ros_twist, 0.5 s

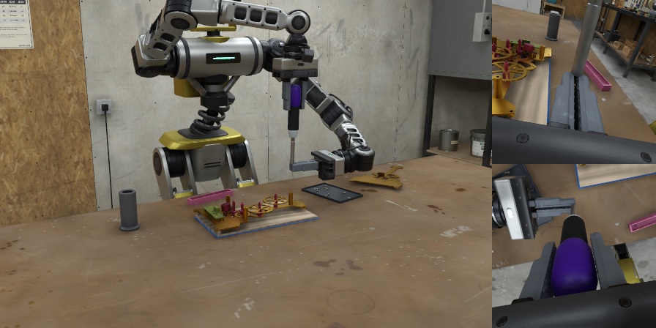R 455 37 260, -2 -1 -100, 0 -100 1, 35. L 454 44 91, -17 -98 -2, -99 17 0, 3. Base. Camera 1568 -702 450, -85 46 -25, 47 88 -1

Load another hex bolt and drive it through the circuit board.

right_twist: {linear: {x: 0.002, y: -0.010, z: 0.000}, angular: {x: 0.00, y: 0.00, z: 0.00}}
right_gripper: {position: 0.025}
left_twist: {linear: {x: 0.000, y: 0.000, z: 0.000}, angular: {x: -0.02, y: 0.01, z: 0.00}}
left_gripper: {position: 0.005}
cmd_vel: {linear: {x: 0.000, y: 0.000}, angular: {z: 0.000}}
